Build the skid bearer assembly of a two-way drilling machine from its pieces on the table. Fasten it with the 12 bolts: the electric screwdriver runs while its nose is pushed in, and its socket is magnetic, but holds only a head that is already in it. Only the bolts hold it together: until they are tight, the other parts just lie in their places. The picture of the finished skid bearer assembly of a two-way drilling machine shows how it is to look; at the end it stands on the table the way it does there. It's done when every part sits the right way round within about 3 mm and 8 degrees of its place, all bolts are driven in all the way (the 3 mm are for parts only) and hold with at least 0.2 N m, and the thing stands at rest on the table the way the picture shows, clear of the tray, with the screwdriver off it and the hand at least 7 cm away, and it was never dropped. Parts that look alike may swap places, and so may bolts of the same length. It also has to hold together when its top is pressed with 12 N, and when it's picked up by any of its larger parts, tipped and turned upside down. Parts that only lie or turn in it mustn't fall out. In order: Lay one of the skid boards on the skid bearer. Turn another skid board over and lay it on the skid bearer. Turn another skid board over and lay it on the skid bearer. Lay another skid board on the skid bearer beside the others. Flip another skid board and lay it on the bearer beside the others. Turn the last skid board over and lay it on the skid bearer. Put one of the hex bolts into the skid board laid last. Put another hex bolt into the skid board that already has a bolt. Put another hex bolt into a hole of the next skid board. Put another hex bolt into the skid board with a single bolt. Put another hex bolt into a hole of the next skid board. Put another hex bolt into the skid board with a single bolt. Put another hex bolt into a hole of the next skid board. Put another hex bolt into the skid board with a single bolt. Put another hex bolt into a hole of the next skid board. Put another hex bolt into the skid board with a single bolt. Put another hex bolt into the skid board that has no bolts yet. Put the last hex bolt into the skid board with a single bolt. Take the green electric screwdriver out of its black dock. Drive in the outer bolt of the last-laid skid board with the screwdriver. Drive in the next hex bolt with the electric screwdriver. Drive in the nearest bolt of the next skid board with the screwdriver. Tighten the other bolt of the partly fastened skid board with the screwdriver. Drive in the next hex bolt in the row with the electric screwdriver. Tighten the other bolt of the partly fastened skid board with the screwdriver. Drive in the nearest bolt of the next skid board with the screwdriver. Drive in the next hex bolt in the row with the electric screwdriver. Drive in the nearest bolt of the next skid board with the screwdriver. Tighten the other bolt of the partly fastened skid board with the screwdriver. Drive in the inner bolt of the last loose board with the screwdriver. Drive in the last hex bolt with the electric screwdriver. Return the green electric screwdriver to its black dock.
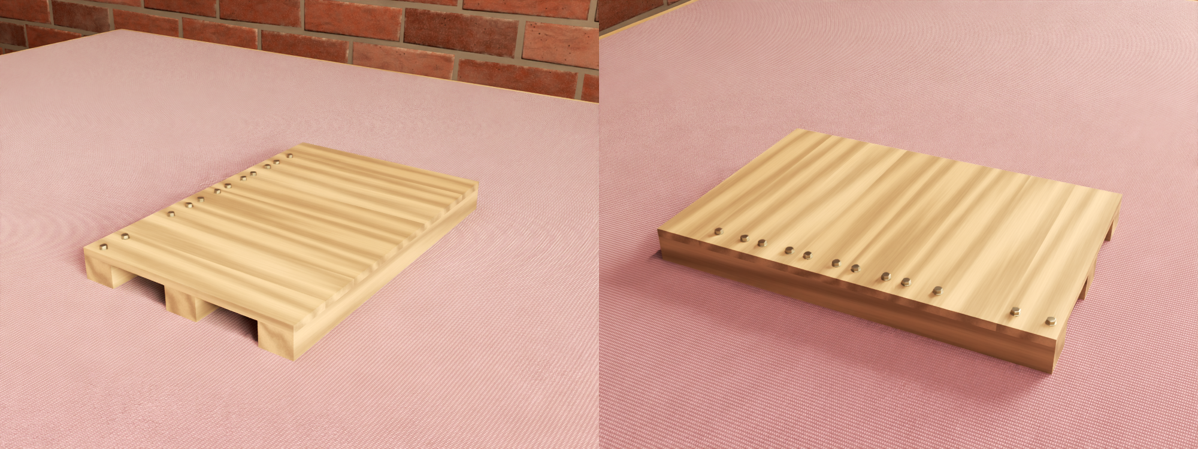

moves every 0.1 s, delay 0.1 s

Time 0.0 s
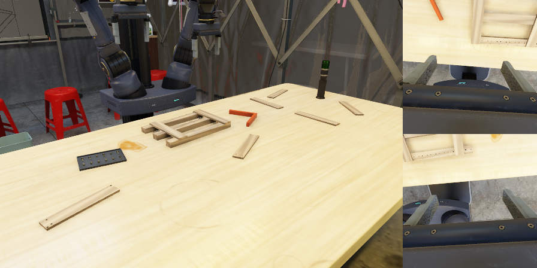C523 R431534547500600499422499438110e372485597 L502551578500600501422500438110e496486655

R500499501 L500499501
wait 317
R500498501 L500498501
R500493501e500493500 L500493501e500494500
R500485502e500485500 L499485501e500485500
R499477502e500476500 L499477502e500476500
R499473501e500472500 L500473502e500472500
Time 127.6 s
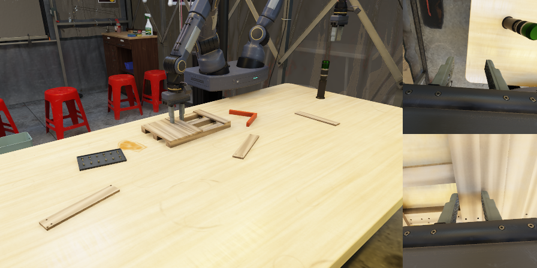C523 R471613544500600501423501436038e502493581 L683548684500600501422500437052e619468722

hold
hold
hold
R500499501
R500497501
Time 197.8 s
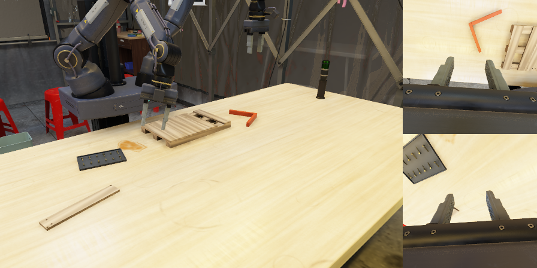C523 R455591472478595476597523503054e434486536 L553549580500600501422500438053e492471625

R470499455498514496500e496503469
R472499456498514495500
R472499456499514495500
R472500456500513494503
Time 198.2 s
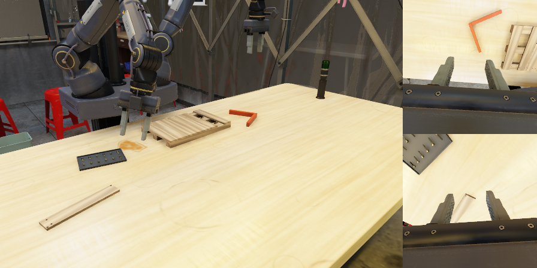C523 R443591453479595477597518483054e432487523 L553548580500600501422500438053e492471625

R471500455502513493500e485507460
R472500457502513493500
R472501457503513493500
R472501459504513493503
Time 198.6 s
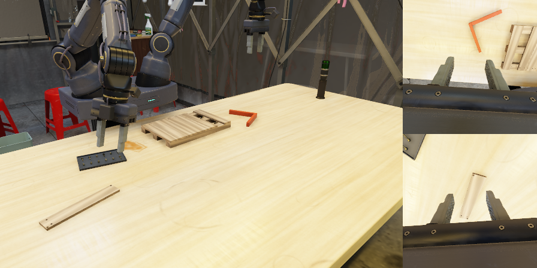C523 R431592435483597483593510464054e425490507 L553549580500600501422500438053e492471625

R470500456505513493495
R472499455505512493500e477523458
R473500457505511493500
R475501462505510493505
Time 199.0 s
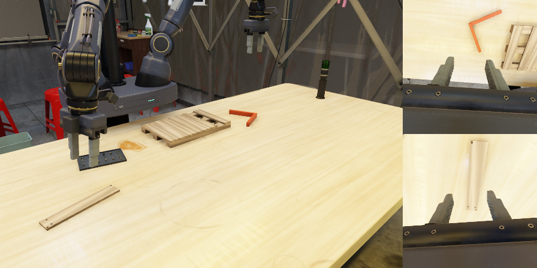C523 R419592417491599492586504448057e415496489 L553548580500600501422500438053e492471625

R479503470504508494500
R484506478503506495500
R491509487502504497500 L499499501
R496511494
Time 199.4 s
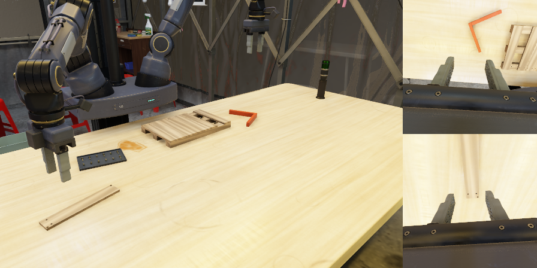C523 R410593403499600500579501438052e405507476 L553548580500600501422501438053e492471625

R499509499
R499506501
R500503501
hold
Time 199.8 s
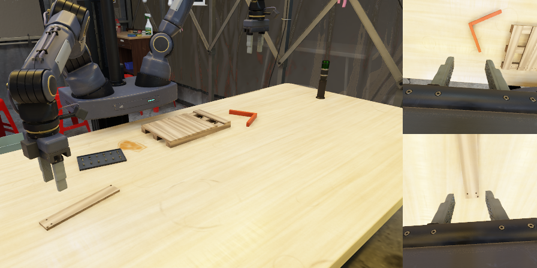C523 R409597402500600500578501437052e404510474 L553548580500600501422501438053e492471625

hold
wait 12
R500500501
R502504503
R504509507
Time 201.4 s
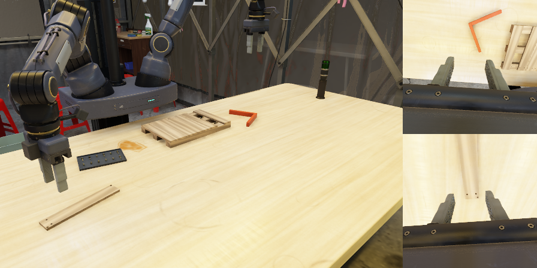C523 R410598402499600500578501437052e404510474 L553548580500600501422501438053e492471625

R508517512e511503504
R512524516499501500500
R514530518
R512529516
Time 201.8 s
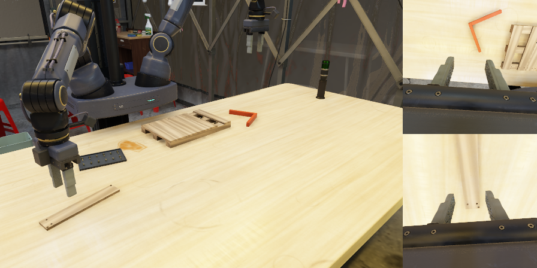C523 R413605406499600500578500437052e408511476 L553548580500600501422501438053e492471625

R510527513
R507522509
R504516505
R501511502
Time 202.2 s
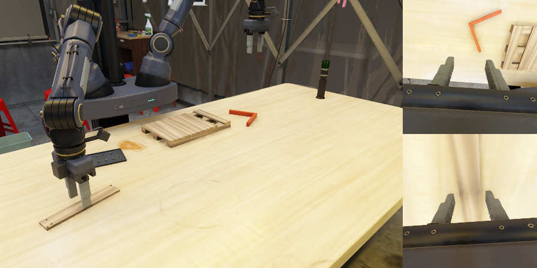C523 R418616411499600500577500437052e412514476 L553548580500600501422501438053e492471625

R499507501
R499504500
hold
hold
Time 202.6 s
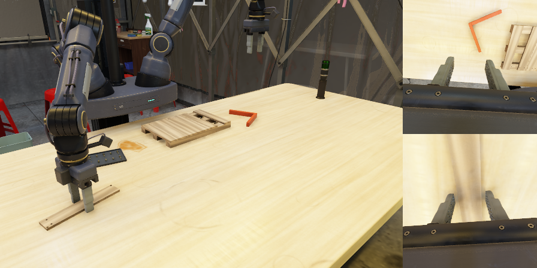C523 R418620412499600500577500437051e412516476 L553548580500600501422501438053e492471625

hold
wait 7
R499499501501501499500
hold
R499499500500500500500
